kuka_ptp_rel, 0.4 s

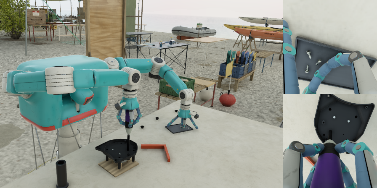R joints 105 26 -81 87 -76 84 118, 428 16 212, 0 1 -100, -80 60 0, 28, tips 0 -22 120, 20 0 119, 0 19 119, -21 0 119. L joints 59 81 -79 86 -86 64 -38, 448 509 16, 0 0 -100, 58 -81 0, 0, tips 0 5 110, 87 0 116, 0 -6 110, -90 0 113. Torso joints 392. Base. Camera 1049 -732 675, -57 76 -32, 79 61 5

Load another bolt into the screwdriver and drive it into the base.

R: GRIP(12.8)
L: PTP_REL {A1 0.35, A2 0.57, A3 0.25, A4 0.56, A5 0.19, A6 0.58, A7 0.09}
L: SET_middle({middle_x 0.0, middle_y 0.3, middle_z 1.0})
L: SET_ring({ring_x 1.0, ring_y 0.0, ring_z 1.5})
